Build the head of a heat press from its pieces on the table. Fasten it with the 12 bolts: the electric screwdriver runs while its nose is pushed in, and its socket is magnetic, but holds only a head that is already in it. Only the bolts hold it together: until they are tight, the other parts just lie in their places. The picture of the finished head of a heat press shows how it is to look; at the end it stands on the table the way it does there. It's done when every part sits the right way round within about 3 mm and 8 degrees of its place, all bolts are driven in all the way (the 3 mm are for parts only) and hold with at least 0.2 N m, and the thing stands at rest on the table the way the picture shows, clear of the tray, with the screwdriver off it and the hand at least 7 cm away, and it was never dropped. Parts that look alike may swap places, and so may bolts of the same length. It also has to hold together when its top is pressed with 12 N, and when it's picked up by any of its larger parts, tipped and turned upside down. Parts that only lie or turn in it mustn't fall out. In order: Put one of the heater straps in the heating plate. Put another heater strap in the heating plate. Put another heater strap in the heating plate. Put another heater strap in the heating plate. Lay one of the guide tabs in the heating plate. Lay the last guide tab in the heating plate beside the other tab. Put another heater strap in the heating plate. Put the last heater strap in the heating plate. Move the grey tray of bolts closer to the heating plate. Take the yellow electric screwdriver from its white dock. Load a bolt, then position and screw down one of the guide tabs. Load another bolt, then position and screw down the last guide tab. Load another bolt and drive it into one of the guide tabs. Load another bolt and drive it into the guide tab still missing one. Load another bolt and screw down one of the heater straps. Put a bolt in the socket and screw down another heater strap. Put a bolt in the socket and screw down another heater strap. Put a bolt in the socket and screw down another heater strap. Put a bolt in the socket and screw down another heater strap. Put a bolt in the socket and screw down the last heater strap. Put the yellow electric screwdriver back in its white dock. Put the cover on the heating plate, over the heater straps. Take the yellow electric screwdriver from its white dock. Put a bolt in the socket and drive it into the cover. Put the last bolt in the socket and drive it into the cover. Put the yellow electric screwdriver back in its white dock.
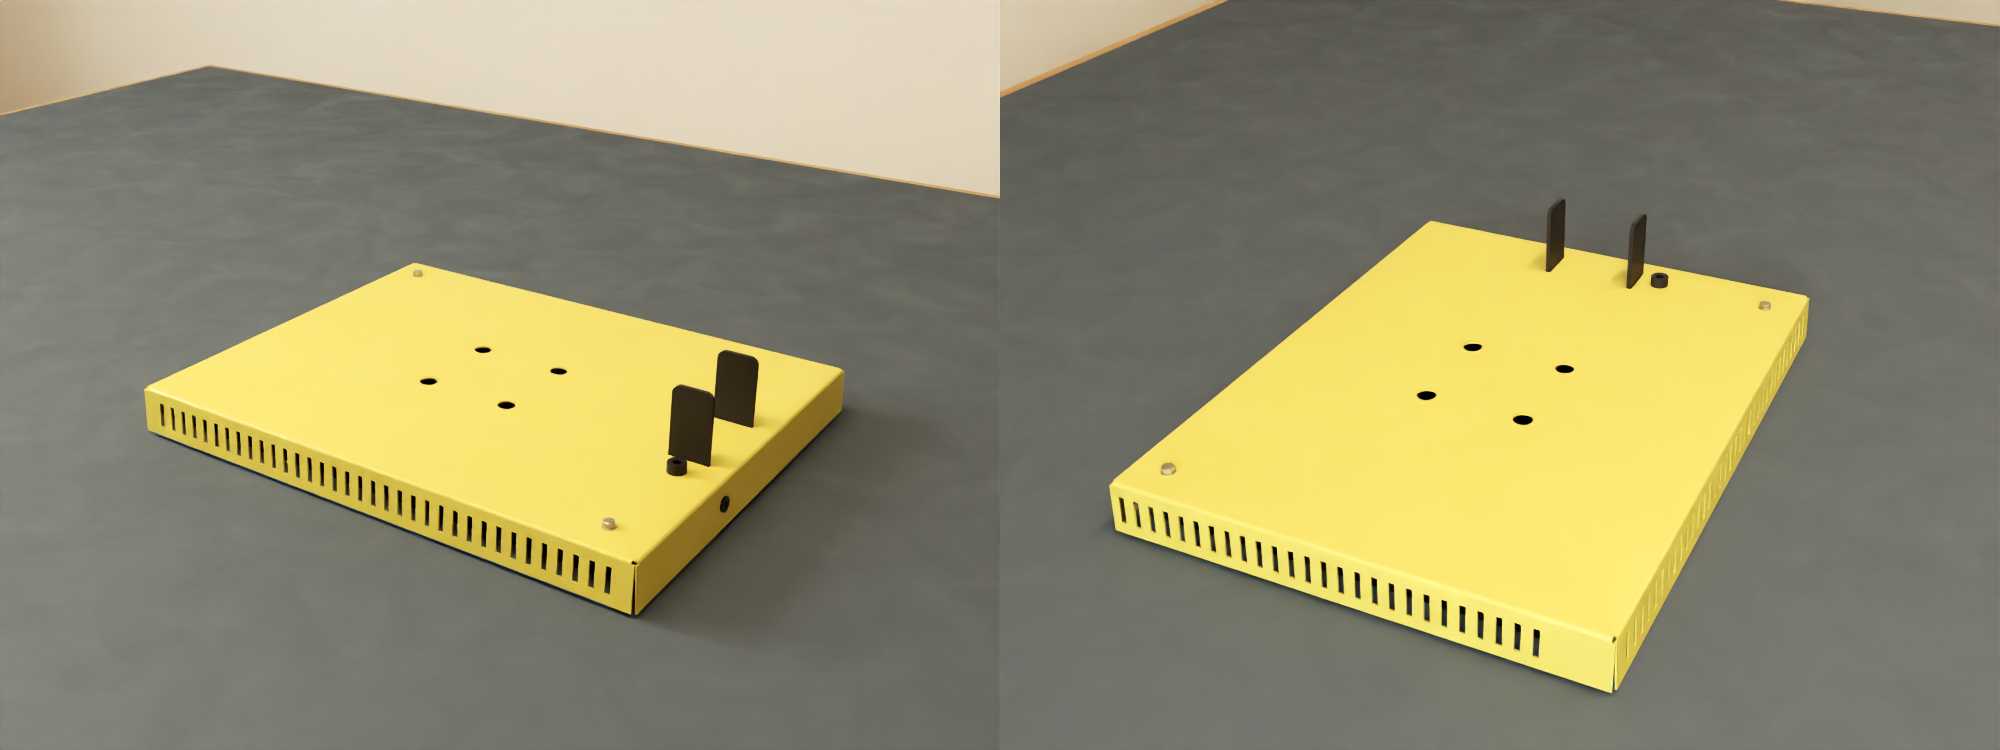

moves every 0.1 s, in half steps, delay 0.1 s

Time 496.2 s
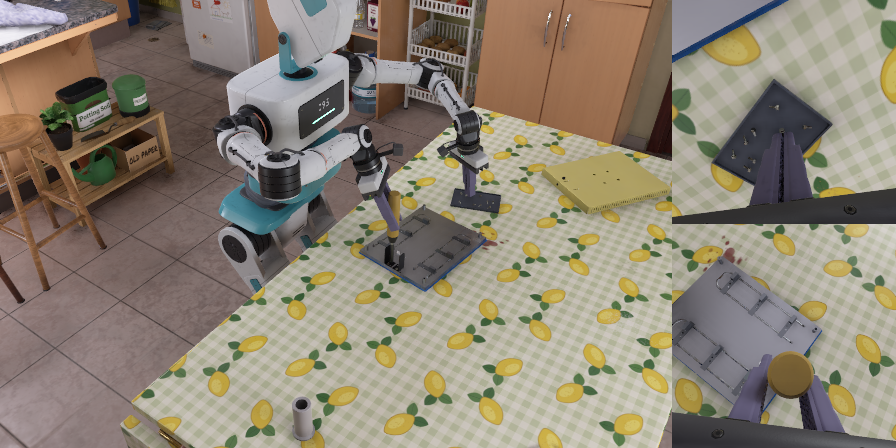C537 R535753578539592490475500403031e467678523 L600783657516598509451500587002e570712723

hold
hold
hold
hold
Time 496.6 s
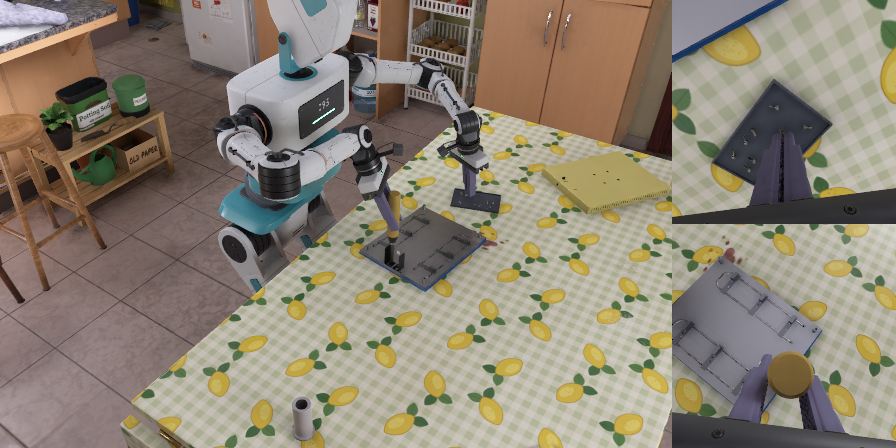C537 R535753578539592490475500403031e467678523 L600783657516598509451500587002e570712723

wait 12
R501500498 L499488497499500502500
R502484496 L494470493495498502500
R502458496 L480466476484492506500
R502428496 L458476453469482510500
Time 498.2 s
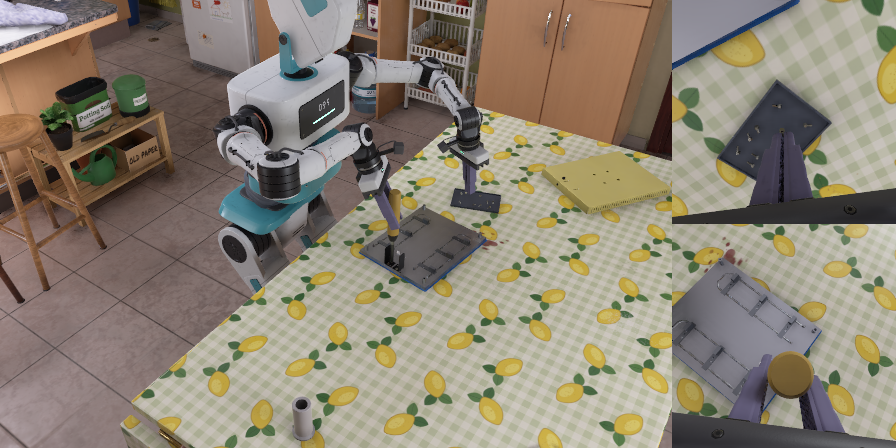C537 R536750578538592491475501403031e467678523 L599779655515599506450503586002e570711723

R505418504500506500500 L442486433455474517500
R512426512500512500500 L434492418446472524500
R525442528500526500500e544452544 L430492412441470529500
R539456546501544503500 L425488412442470533500
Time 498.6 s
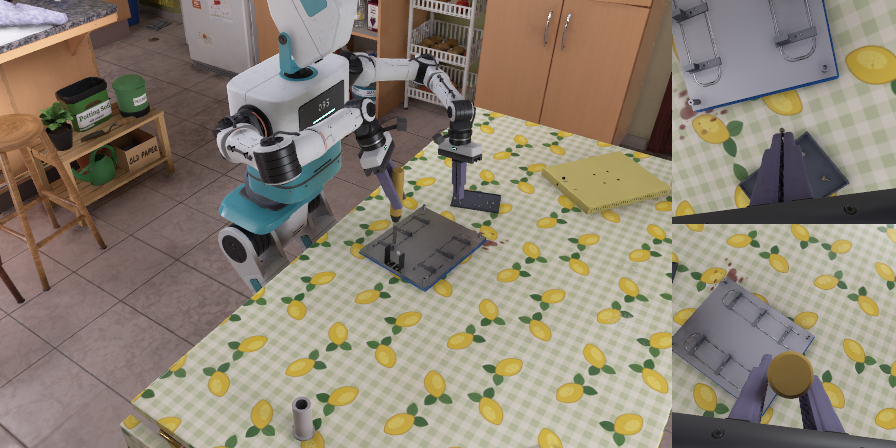C537 R538734579538592488468500405031e467670525 L586776640502596473433521571002e567711729

R547466556499554502500 L423488413444472538500
R550472559498556499500 L423490413444474543500
R544476553499550497500 L423490413445476545500e483518514
R537482545500542496500 L425488412448478549500
